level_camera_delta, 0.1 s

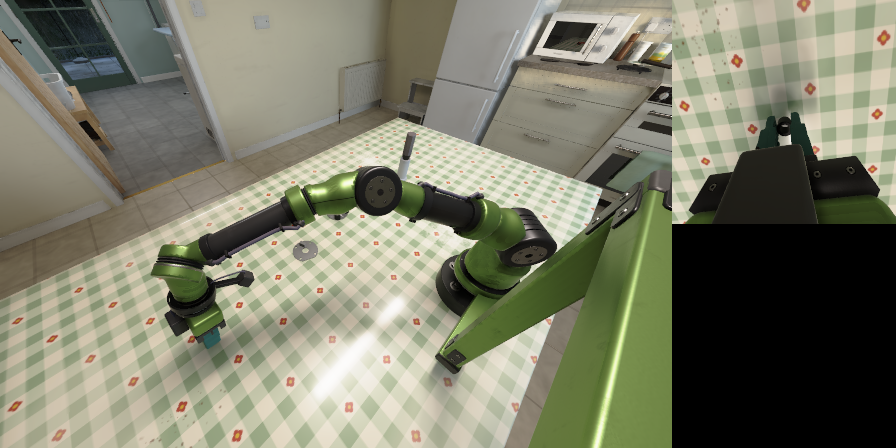R -264 496 153, -15 98 -15, -72 -1 69, 20. Camera 547, 0 73 69, 100 0 0

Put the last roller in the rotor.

R522490538500508503480
